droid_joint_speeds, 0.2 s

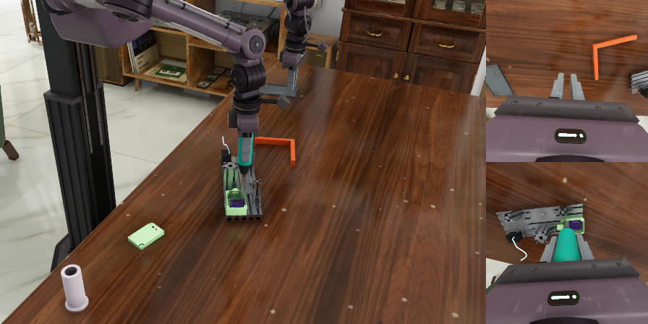R joints 104 27 -126 86 -61 13 -57, 538 -175 183, 1 -2 -100, 43 -90 2, 36. L joints 92 49 -109 85 -72 3 -55, 525 301 172, 0 0 -100, -2 -100 0, 12. Torso joints 802. Base. Camera 899 -1228 873, -28 79 -54, 93 35 4

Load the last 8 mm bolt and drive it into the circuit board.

[0.01, 0.00, 0.00, 0.00, -0.01, 0.00, 0.00, 0.76, 0.00, 0.00, 0.00, 0.00, 0.00, 0.00, 0.00, 0.89, 0.000, 0.000, 0.000, 0.00]
